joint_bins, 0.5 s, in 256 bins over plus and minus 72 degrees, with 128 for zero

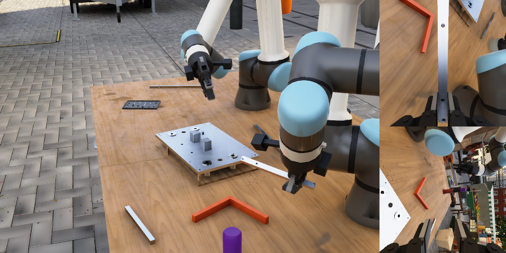R joints 15 9 140 190 26 56, 370 24 996, 5 94 -32, 20 31 93, 35. L joints -53 -11 124 74 84 -100, 310 489 937, -30 -55 -78, -61 -52 60, 11. Camera 708 1236 1393, -21 -90 -38, -97 24 -4

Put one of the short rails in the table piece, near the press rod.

146 150 130 222 169 179 104 145 133 125 106 111 144 1
